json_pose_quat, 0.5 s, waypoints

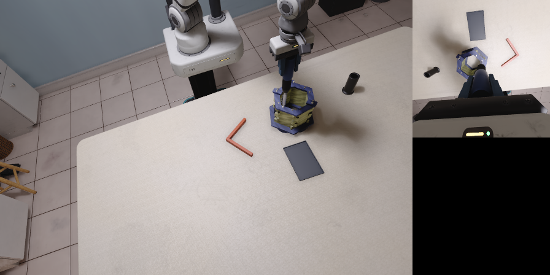R 524 248 329, 2 1 -100, 2 -100 -1, 34. Base. Camera 1062 -42 937, -53 -2 -85, 23 96 -17
{"arm": {"position": [0.524, 0.248, 0.329], "rotation": [0.006, -1.000, -0.008, -0.009], "gripper": 0.034}, "base": [0.000, 0.000, 0.000]}

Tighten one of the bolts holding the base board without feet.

{"arm": {"position": [0.524, 0.248, 0.330], "rotation": [0.002, -1.000, -0.008, -0.009], "gripper": 0.020}}
